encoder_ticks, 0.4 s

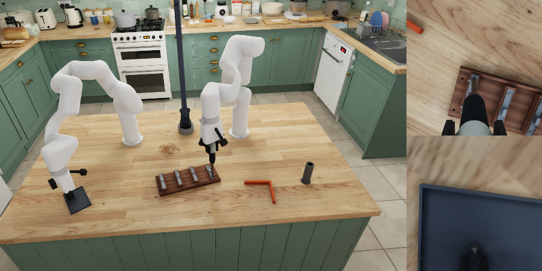R joints -39 24 12 121 -10 35 -150, 513 -561 40, 2 -2 -100, 77 64 0, 8. L joints 30 -5 -2 123 -2 61 59, 456 126 222, 3 2 -100, 49 -87 0, 34. Camera 1444 44 1028, -80 4 -60, 7 100 -3
1603,2316,2187,3426,1938,2445,345,8,2391,1995,2025,3452,2023,2738,2715,34

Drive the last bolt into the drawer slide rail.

1601,2322,2188,3416,1942,2457,341,9,2391,1996,2025,3461,2023,2728,2715,0
